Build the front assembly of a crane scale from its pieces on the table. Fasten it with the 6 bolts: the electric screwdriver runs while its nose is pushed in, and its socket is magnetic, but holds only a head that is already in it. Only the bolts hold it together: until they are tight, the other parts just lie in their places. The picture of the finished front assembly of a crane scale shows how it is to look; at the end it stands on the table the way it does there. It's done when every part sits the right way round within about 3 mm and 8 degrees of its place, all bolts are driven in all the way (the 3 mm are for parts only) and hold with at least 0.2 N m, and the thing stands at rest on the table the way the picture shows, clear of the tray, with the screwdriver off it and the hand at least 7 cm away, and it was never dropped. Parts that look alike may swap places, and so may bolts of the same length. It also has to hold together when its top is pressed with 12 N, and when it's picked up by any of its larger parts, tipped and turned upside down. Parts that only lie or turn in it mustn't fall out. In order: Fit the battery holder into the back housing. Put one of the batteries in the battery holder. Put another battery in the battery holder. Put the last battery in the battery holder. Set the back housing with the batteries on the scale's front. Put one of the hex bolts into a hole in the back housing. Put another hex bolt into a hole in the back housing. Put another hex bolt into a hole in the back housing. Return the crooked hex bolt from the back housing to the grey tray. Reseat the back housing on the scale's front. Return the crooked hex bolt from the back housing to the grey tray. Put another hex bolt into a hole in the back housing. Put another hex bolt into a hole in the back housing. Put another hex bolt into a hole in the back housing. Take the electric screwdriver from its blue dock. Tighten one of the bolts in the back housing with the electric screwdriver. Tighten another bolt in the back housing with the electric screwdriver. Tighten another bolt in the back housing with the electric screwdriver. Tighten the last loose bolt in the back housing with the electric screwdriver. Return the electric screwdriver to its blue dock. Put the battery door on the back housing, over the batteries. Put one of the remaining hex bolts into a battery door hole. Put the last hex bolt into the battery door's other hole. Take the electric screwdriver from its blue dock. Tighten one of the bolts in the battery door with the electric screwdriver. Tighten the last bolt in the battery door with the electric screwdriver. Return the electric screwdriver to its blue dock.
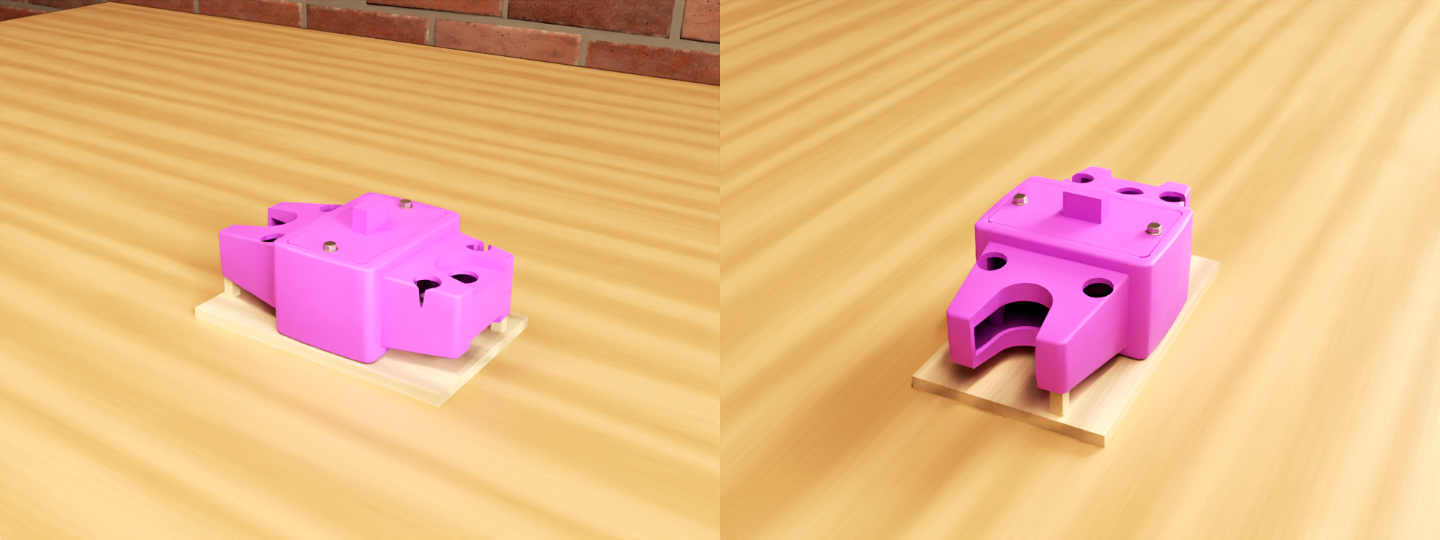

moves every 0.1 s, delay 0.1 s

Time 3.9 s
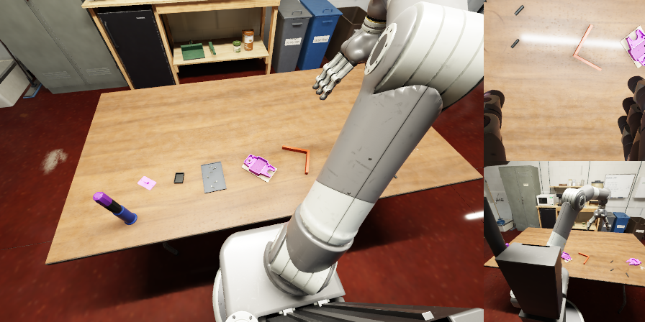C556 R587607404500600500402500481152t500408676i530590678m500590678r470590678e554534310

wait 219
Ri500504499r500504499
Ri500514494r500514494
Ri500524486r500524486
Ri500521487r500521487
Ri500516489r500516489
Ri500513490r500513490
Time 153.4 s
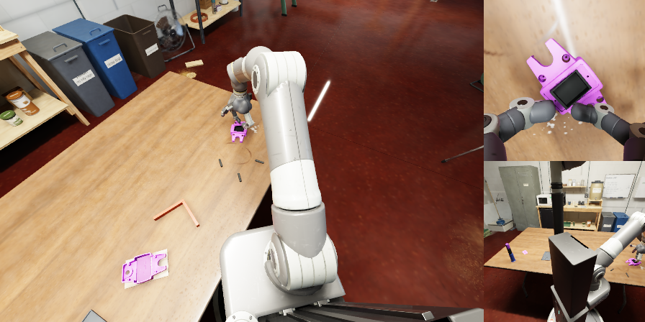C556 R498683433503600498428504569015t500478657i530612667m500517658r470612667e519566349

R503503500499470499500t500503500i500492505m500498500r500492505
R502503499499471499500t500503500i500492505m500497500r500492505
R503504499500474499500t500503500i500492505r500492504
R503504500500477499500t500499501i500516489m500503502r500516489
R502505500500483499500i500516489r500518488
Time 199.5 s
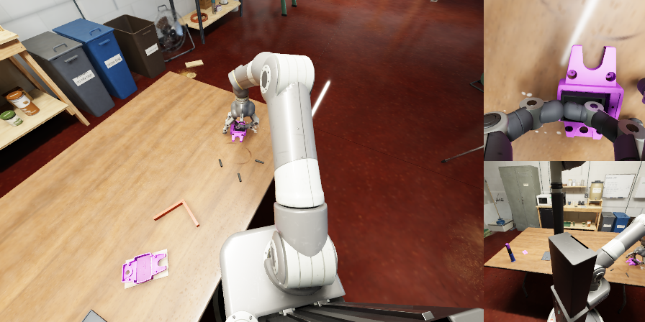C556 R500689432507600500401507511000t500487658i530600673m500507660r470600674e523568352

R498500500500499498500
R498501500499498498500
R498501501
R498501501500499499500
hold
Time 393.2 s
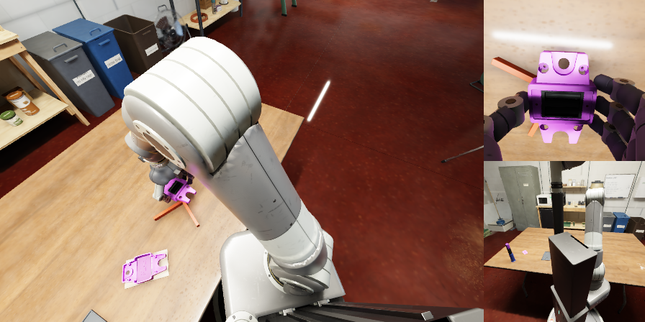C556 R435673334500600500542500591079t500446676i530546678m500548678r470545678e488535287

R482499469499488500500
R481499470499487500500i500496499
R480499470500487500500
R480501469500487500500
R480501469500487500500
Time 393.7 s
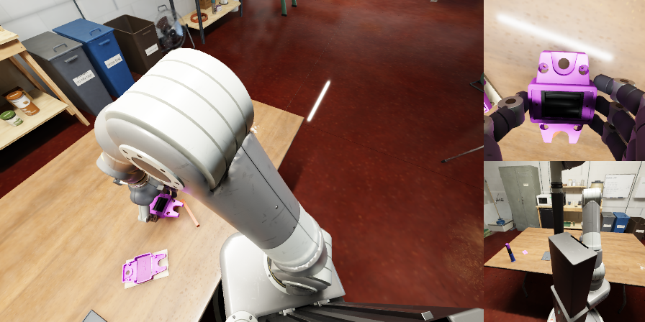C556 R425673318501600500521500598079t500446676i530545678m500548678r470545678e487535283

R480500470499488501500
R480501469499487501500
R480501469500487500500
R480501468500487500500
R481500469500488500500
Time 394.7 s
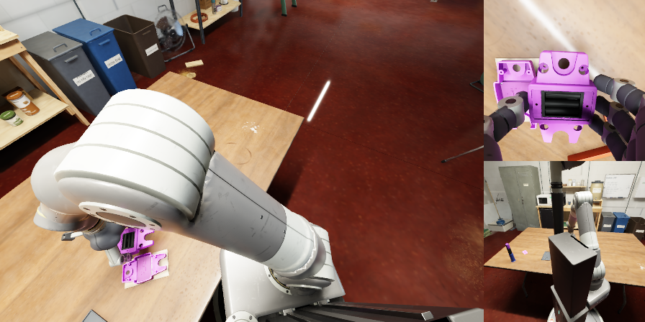C556 R406674288501600500477500597079t500446676i530545678m500548678r470545678e478539274

hold
hold
hold
hold
hold
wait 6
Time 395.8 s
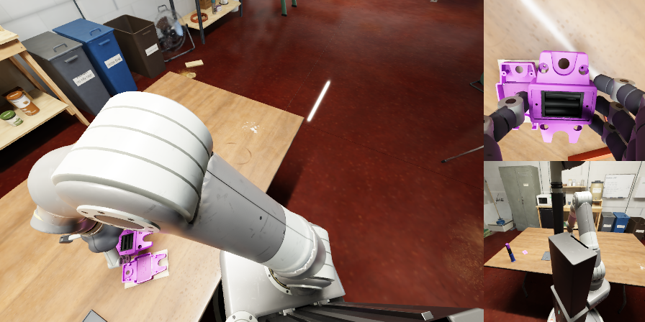C556 R406674288501600500477500597079t500446676i530545678m500548678r470545678e478539274

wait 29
R501500498
R504504493500499500500
R508509487500498500500
R510512483501498501500
R511513482
R509509486500499500500
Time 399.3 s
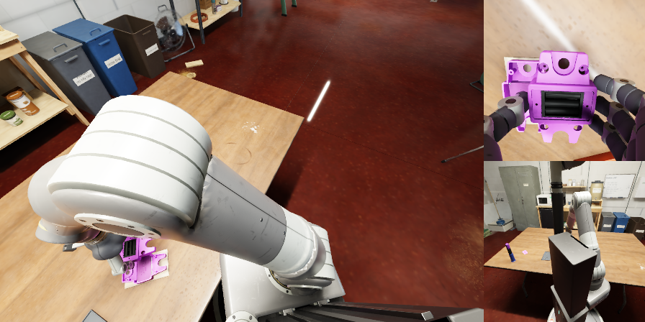C556 R409678282500600501475500597079t500446676i530545678m500548678r470545678e478539272

R506505493
R503502497
hold
hold
hold
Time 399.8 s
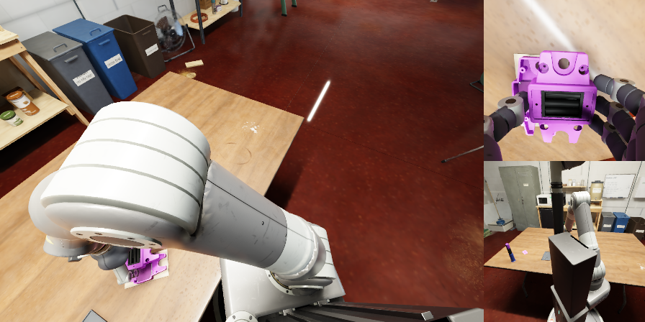C556 R411681279500600500474500597079t500446676i530545678m500548678r470545678e478539271

R500500500
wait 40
R504501494
R508502487
R510502484
R511502485
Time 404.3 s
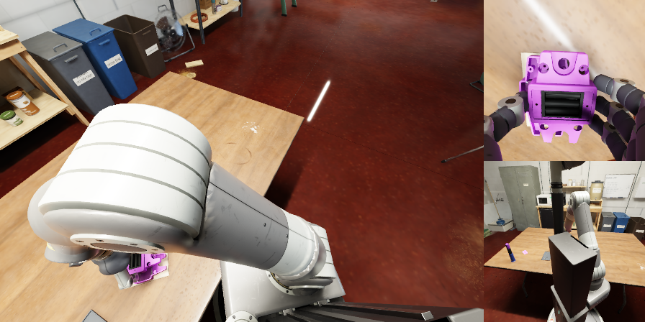C556 R414682275501600500474500597079t500446676i530545678m500548678r470545678e479538269

R508503489
R505504493
R502503497
hold
hold
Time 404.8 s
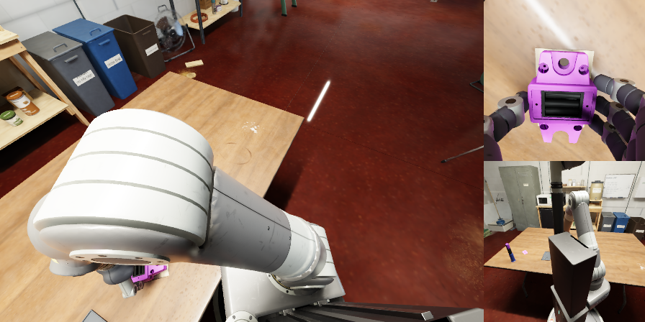C556 R417683271500600500474500597079t500446676i530545678m500548678r470545678e480538268

hold
hold
hold
hold
hold
hold
hold
hold
hold
hold
hold
hold
R501499500
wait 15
R500499501
hold
hold
hold
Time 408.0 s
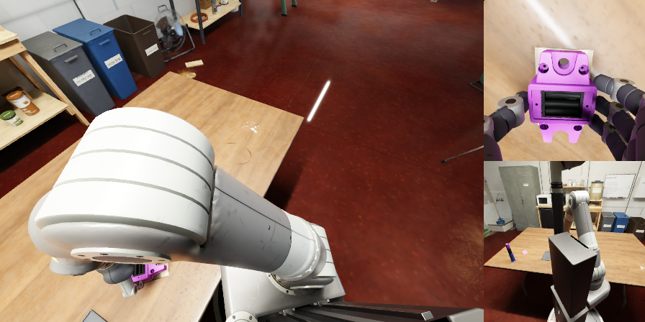C556 R417683271500600500474500597079t500446676i530545678m500548678r470545678e480538268

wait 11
R501500500e501501496
R501502500
hold
hold
hold
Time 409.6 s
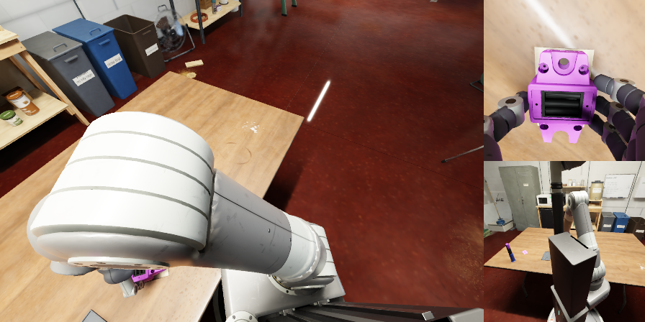C556 R417683271500600500474500597079t500446676i530545678m500548678r470545678e480538267

R500500500
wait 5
Rt500506500i500497500m500495500
Rt500502500i500499500m500498500r500499500
Rt500499500i500501500m500501500r500501500
Rt500498500i500502500m500502500r500502500
Rt500497500i500504500m500503500r500504500
Rt500496500i500505500m500504500r500505500
Rt500491500i500513500m500511500r500513500
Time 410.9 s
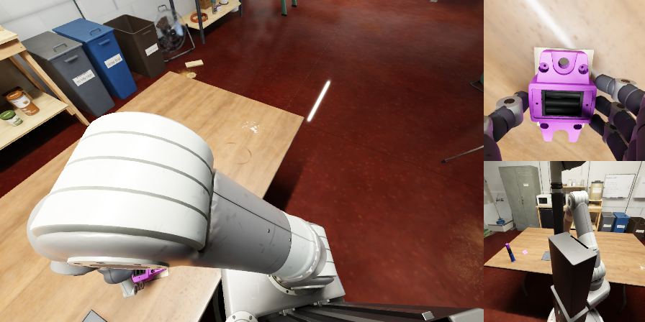C556 R417683271500600500474500597084t500443676i530548678m500550678r470548678e480538267

Rt500495500
hold
hold
R500498500t500498500i500503500m500503500r500504500
R500490501500500501500t500494500i500506500m500506500r500507500
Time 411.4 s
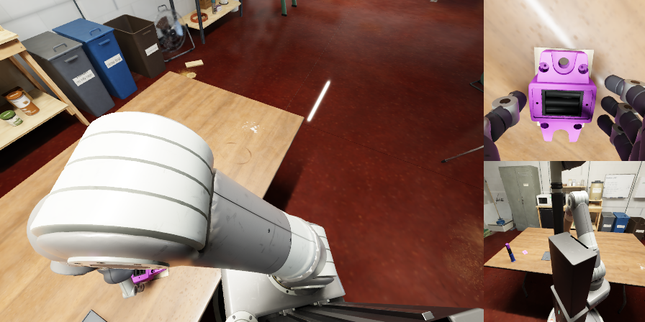C556 R417683271501600500474500597100t500437676i530560678m500560678r470560678e480538267

R499480501500500502500i500506500
R497475499498500506500
R494476498497500509500
R494482499498500508500
R495490499498500505500
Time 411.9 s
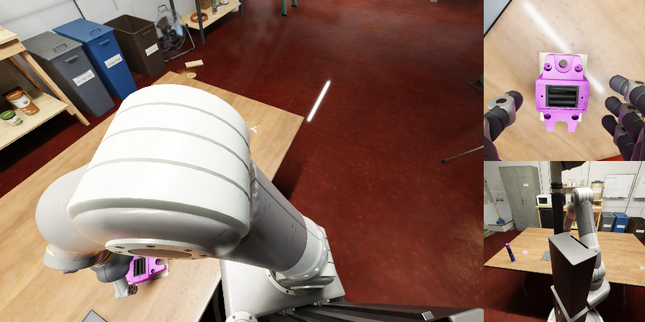C556 R414672271490599498474500597110t500432676i530566678m500566678r470566678e491532269

R497496499
hold
hold
hold
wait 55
R500498500
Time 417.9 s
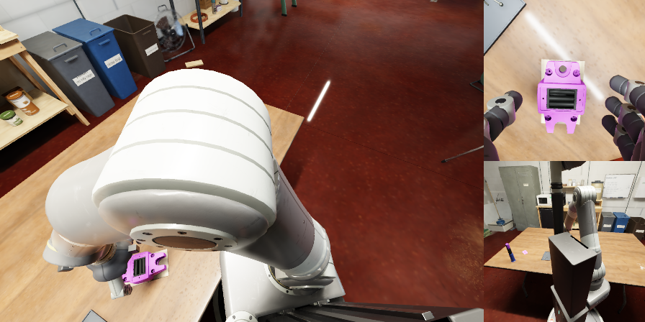C556 R413671271487599496474500597111t500432676i530566678m500566678r470566678e492531269

R500489500
R500479499
R500467499
R500459500
R500456500
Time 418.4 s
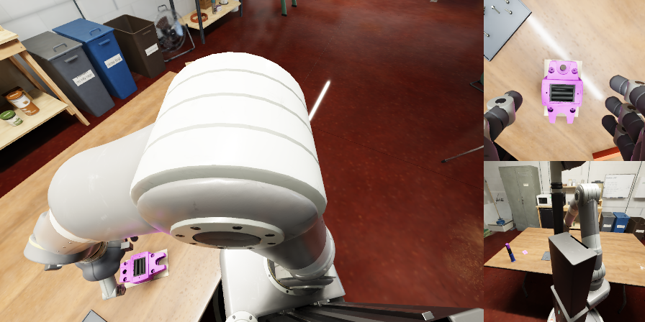C556 R413657271487599496474500597111t500432676i530566678m500566678r470566678e501528269

R500455500
R501456500
R501458499
R501464499
R501471500
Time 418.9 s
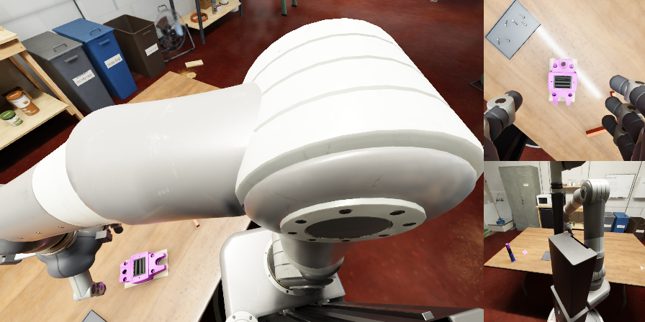C556 R414633270487599496474500597111t500432676i530566678m500566678r470566678e513524270

R500480501
R499488501
R499495500
hold
hold
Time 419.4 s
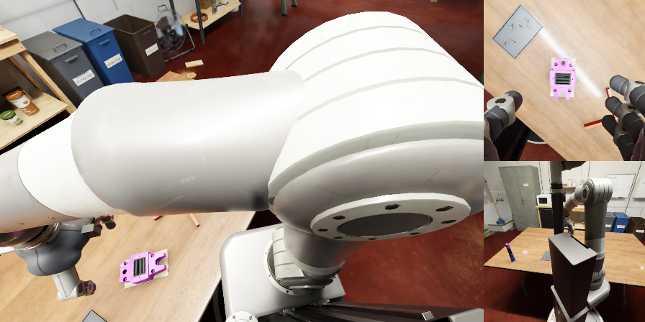C556 R414627270487599496474500597111t500432676i530566678m500566678r470566678e515524270

hold
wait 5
R500500501 B496500497
R501500504 B489500492
R502499506500501500500 B479500484
R502499509500503500500 B470501477
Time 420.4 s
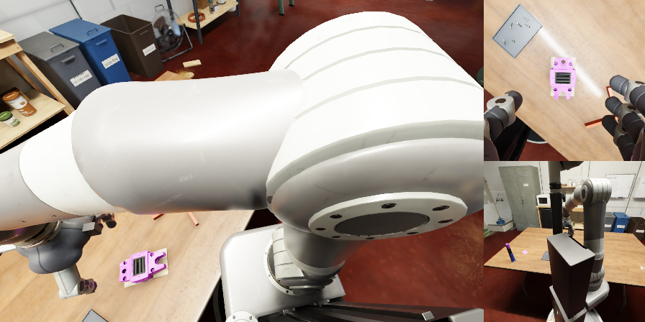C556 R414627272487599496475501597111t500432676i530566678m500566678r470566678e515524270

R503500511500503500500 B462501471
R503500512500503500500 B454501467
R503500509 B448502461
R503500508501502500500 B442502456
R503500509501502500500 B438503455
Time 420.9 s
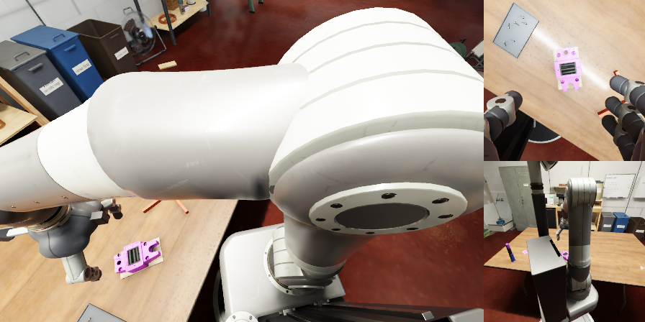C556 R415627278487599497479501598111t500432676i530566678m500566678r470566678e515524273

R502499506500502500500 B435503452
R501499506 B433503451
R501500503 B433503451
B435503452
R500500500 B437503454
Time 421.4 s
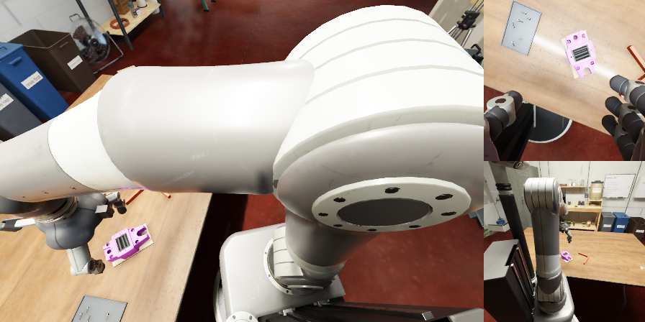C556 R416627281487599497482501598111t500432676i530566678m500566678r470566678e517524271

R499500499 B440503456
R498500496 B446502460
R497500494500499500500 B453502466
R497501493500498500500 B459502470
R498500492500498500500 B467501476
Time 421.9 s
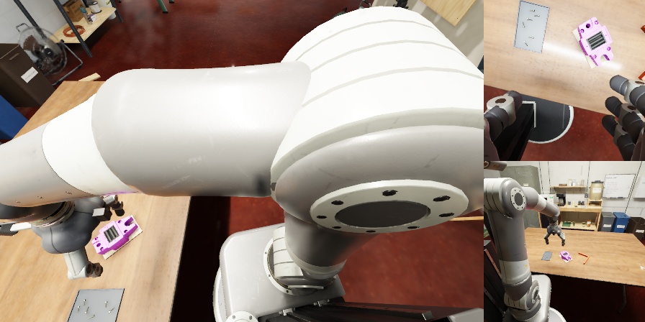C556 R415627279487599497481500598111t500432676i530566678m500566678r470566678e516524273

R498500490500497500500 B476501484
R497500489500497500500 B485501489
R497500489500497500500
R498500488500497500500 B499500505
R498500487500497500500 B500500515
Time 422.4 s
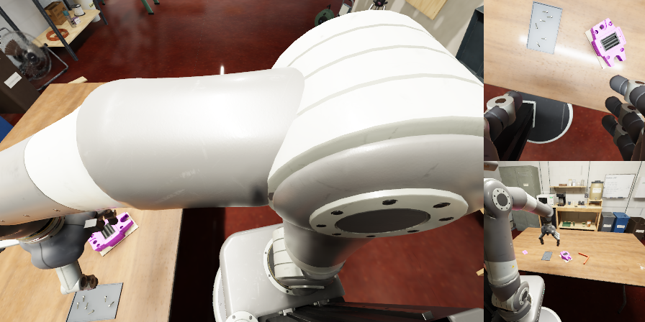C556 R414627272487599497475500597111t500432676i530566678m500566678r470566678e515524270

R498500482500496500500 B500500526
R498500480500495500500 B500500536
R498500481500495500500 B500500546
R499500481500496500500 B501500555
R499500482500496500500 B501500562
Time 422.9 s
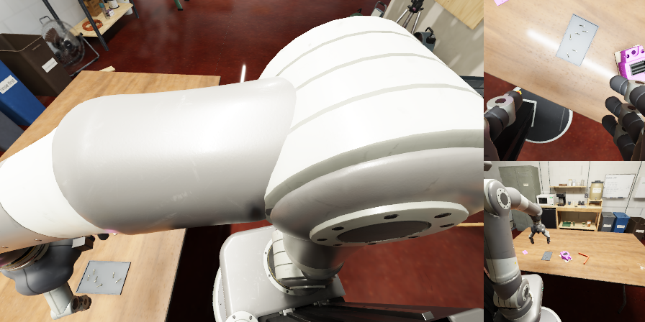C556 R413627262488599496467500594111t500432676i530566678m500566678r470566678e514524269

R499500484499496500500 B500500568
R500499487499497501500 B499500572
R501499489500498501500 B500500575
R501500492 B500500576
R500500496500499500500 B500500576
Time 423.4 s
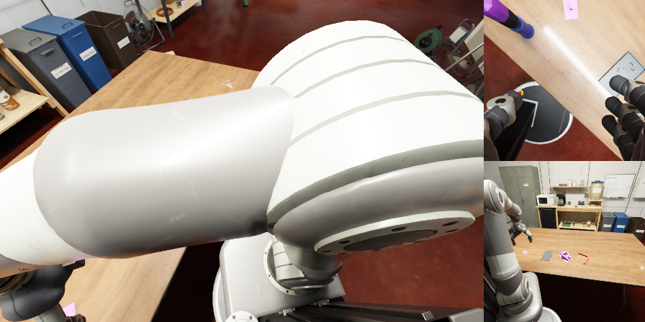C556 R413627255487599495462500593111t500432676i530566678m500566678r470566678e513524268

R500500499 B500501574
R501500502500500500500 B500501569
R500500507500501500500 B499501563
R500499510500502500500 B499501556
R501499511500503500500 B500501549
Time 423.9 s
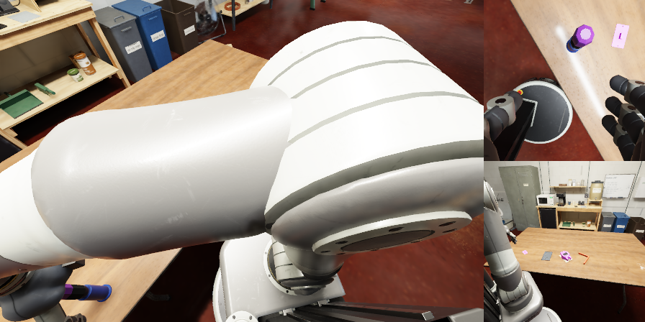C556 R413627257488599495463500593111t500432676i530566678m500566678r470566678e514524268

R501500514500504500500 B500501539
R501500516499504500500 B500501528
R501500518499504500500 B500501518
R501500520500504500500
R502500520500504500500
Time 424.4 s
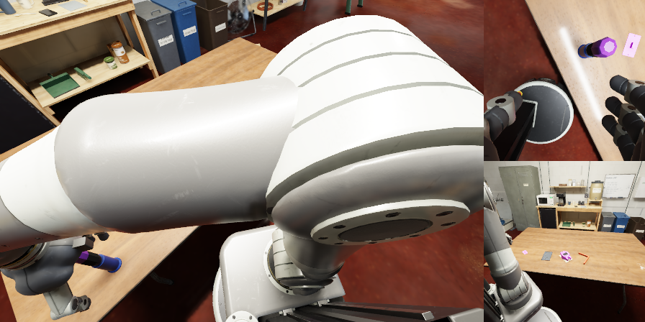C556 R413627266487599496470500595111t500432676i530566678m500566678r470566678e514524270

R502500515500504500500
R501500509
R500500504
hold
hold
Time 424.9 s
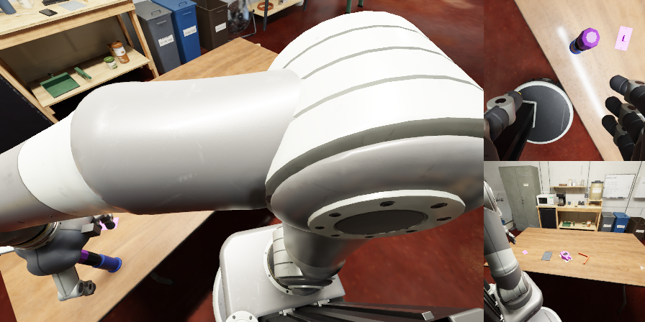C556 R413627271487599496473501596111t500432676i530566678m500566678r470566678e515524270

hold
hold
hold
B500500500
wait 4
Rt500496501i500508500m500504501r500508500
Rt500489501i500527496m500511501r500527496
Rt500485502i500543489m500518501r500543489
Rt500482500i500542483m500519499r500542483
Rt500488500i500527485r500528485
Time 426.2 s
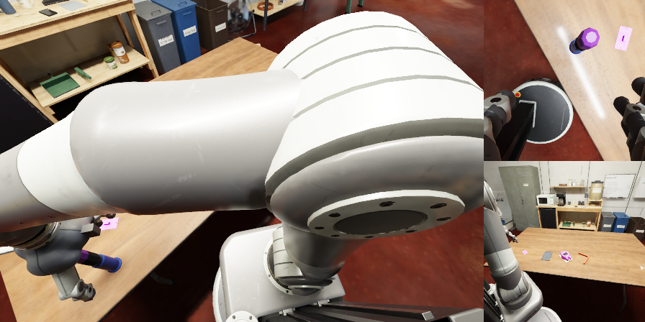C556 R413627270487599496473500596146t500416678i530608669m500585679r470608669e515524270

Rt500494499
Rt500495499i500506496r500507495
Ri500504498r500505496
Rt500498499i500504497
hold
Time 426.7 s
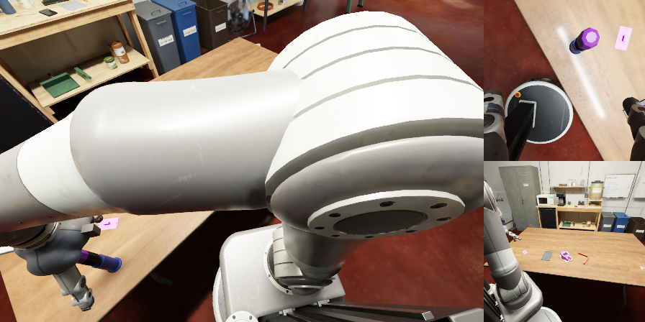C556 R413627270487599496473500596152t500407676i530623658m500590678r470624658e515524270

hold
hold
hold
R500500503t500505500m500494500
R501500512t500512500m500488500
R502500524500500501500t500509500m500494500
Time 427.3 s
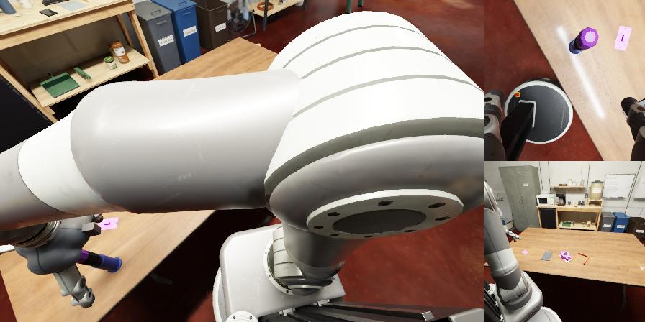C556 R414627273487599496473500596146t500414677i530625657m500583678r470625657e515524271

R504501536499501501500t500502500i500498502m500496501r500498502
R505503543499501501500t500504501i500493506m500491502r500494505
R504507546500501502500t500506502i500493506m500487503r500493506
R504511546t500507501i500492506m500489502r500492506
R505514544500501501500t500506501i500492506m500493501r500492506
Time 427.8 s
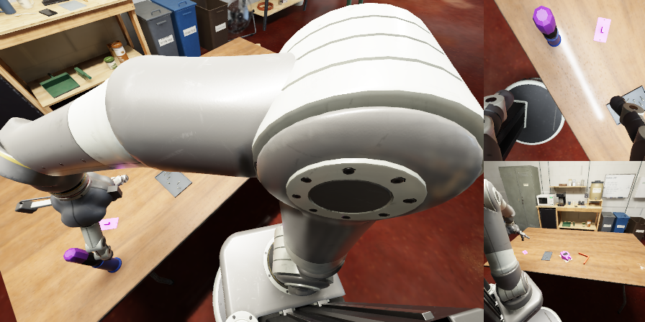C556 R415630296485599495474501597125t500422678i530617663m500570681r470618663e514524274

R505516542500501502500t500505500i500492506m500495500r500492506
R506519541t500496498i500499500m500510497r500499501
R506523539500500501500i500512490r500512490
R504526538500501502500r500512491
R503528536i500509493r500509492
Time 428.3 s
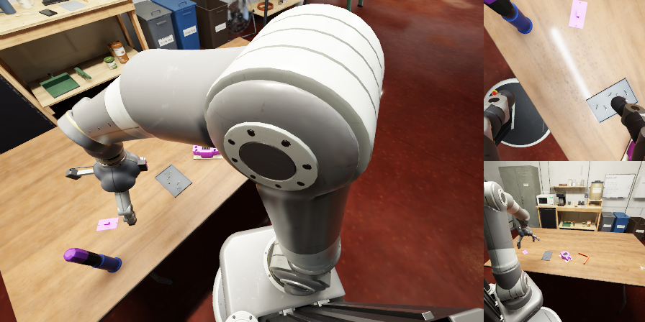C556 R418642318482598494475501597133t500420677i530621660m500577679r470621660e507527280

R503529533i500504497
R502531532500501501500
R502532533500501502500
R503532533e479512519
R503532532500501502500
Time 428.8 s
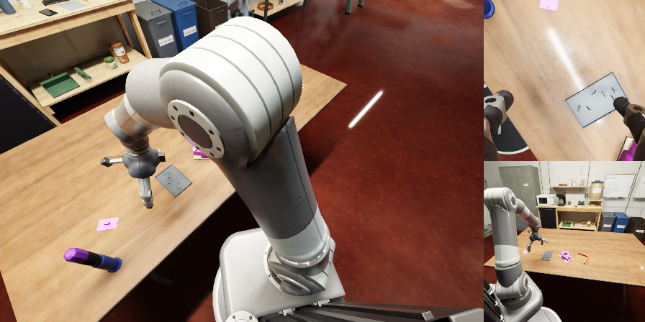C556 R419660337481598494476502597135t500420676i530625657m500578678r470624657e494533290

R502532531
R503532531
R503530529501500502500
R503525525
R503518519500501502500
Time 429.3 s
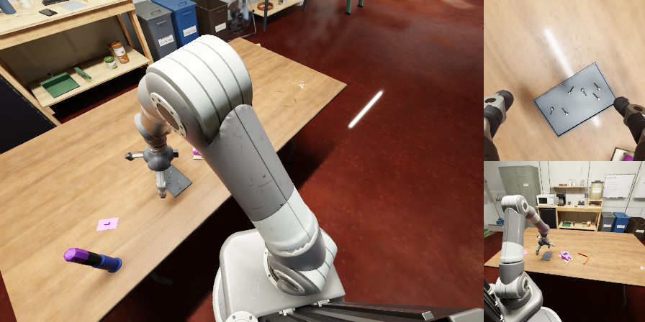C556 R420676352479597493476501597135t500420676i530625657m500578678r470624657e487540302

R502512513
R502507508
R501503503
hold
hold
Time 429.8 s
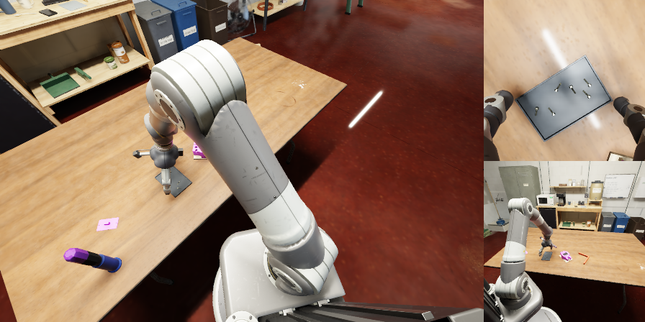C556 R421681357477597494477501597135t500420676i530625657m500578678r470624657e485544308

hold
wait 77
R500499499500501500500t500505500m500496500
R502498498500506498500t500512500m500489500
R505498496501511496500m500489500
R506497493501517495500t500508500m500489500
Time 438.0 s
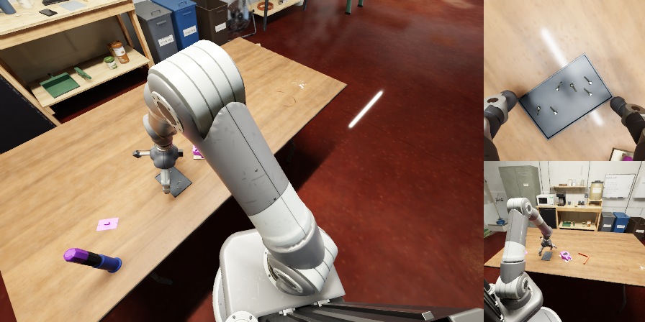C556 R422680356480598496486501599117t500429676i530625657m500569678r470624657e484543305

R507495491501523494500t500505500m500488500
R508495491500525492500t500505500m500488500
R507495491499525492500t500507500m500488500
R507496491498525492500t500508499m500488499
R508498491498524492500t500509499m500488494
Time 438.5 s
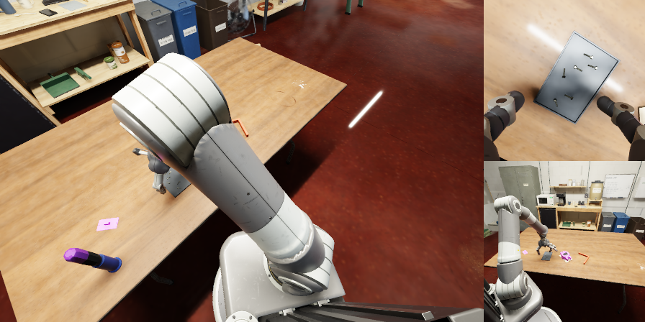C556 R427677351492600501533501594091t500437676i530625657m500551678r470624657e478542292

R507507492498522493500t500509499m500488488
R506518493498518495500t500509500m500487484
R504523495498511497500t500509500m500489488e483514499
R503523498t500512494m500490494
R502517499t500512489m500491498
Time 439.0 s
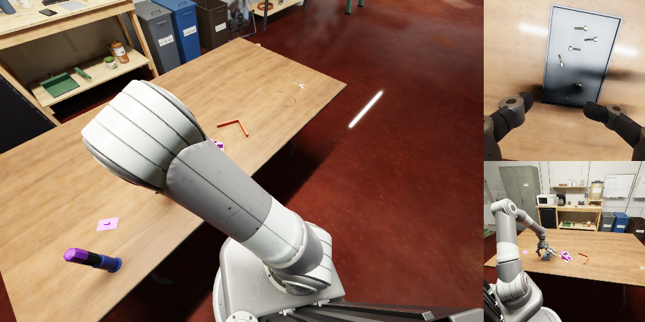C556 R430686347501600499558500582057t500451674i530625657m500531660r470624657e470547290

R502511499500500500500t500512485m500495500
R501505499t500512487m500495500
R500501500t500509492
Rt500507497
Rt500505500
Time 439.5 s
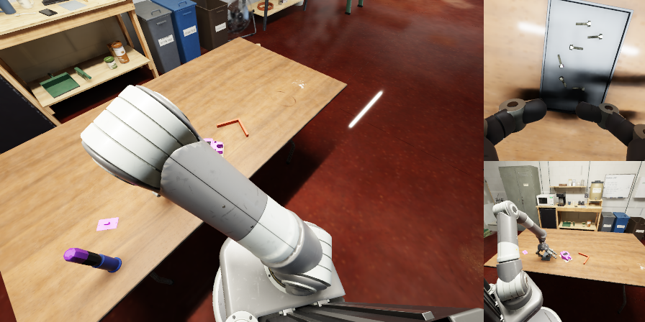C556 R430689347501600499558500581031t500468657i530625657m500523660r470624657e469549291

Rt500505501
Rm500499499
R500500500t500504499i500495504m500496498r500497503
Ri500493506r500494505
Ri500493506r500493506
